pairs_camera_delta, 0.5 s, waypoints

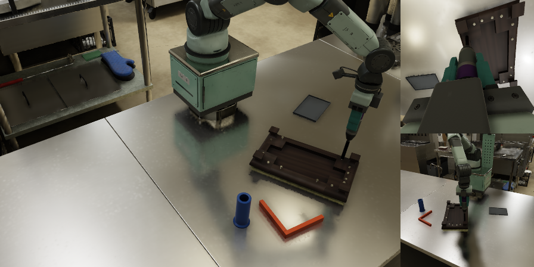R 460 -33 1105, 0 76 65, -56 54 -63, 33. Camera 882, 0 -76 -65

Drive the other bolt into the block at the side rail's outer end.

position x=-1 y=+3 z=+3 rotation rx=+0.2 ry=+0.1 rz=+0.1 grip=-33
